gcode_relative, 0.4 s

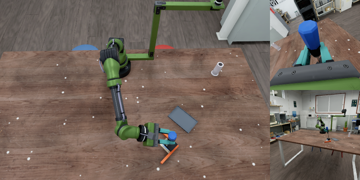R 545 243 210, 7 95 -32, 98 -13 -18, 33. Camera 773 56 1013, -51 4 -86, 4 100 2

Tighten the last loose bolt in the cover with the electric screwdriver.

G91 G1 X-2.8 Y2.7 Z18.4 A-10.1 B-8.2 C0.7 S0.0
